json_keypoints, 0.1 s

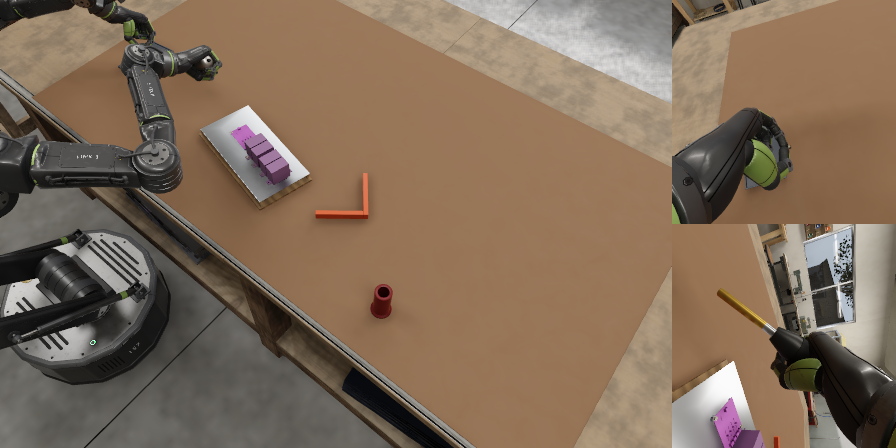R 584 -264 923, 36 -52 -77, 93 27 26, 0, tips 36 65 103, 20 36 70, 6 35 70, -9 31 65, -22 30 62. L 584 63 855, -14 -38 -91, -95 -21 23, 0, tips 18 -40 106, 20 -52 108, 7 -45 63, -10 -43 56, -22 -42 51. Base. Camera -36 -1171 1863, 42 35 -84, 64 -77 0
{"right": {"points": [540.5, -201.6, 1015.8, 574.8, -267.1, 920.7, 593.4, -261.7, 925.8], "thumb": [35.7, 64.9, 102.7], "index": [19.7, 36.3, 70.2], "middle": [5.5, 35.0, 69.7], "ring": [-8.9, 30.8, 64.8], "little": [-21.9, 30.4, 61.6]}, "left": {"points": [600.5, 109.0, 964.6, 574.5, 61.0, 857.2, 593.5, 65.3, 852.6], "thumb": [17.9, -39.6, 105.6], "index": [20.0, -51.9, 107.7], "middle": [6.8, -45.2, 62.6], "ring": [-10.0, -42.9, 55.9], "little": [-21.7, -41.9, 50.9]}, "base": [0.0, 0.0, 0.000]}

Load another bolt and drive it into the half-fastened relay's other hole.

{"right": {"points": [551.6, -167.1, 1013.0, 589.6, -218.6, 911.0, 607.9, -213.4, 917.1], "thumb": [33.7, 69.9, 98.7], "index": [21.7, 43.2, 56.0], "middle": [5.4, 42.9, 58.5], "ring": [-10.9, 41.7, 54.7], "little": [-21.5, 40.6, 50.9]}, "left": {"points": [610.8, 99.6, 975.6, 577.3, 46.6, 872.9, 596.6, 47.9, 867.8], "thumb": [18.0, -43.2, 103.9], "index": [20.4, -47.1, 104.7], "middle": [6.8, -44.5, 62.8], "ring": [-10.1, -43.2, 55.7], "little": [-21.3, -41.9, 50.9]}}
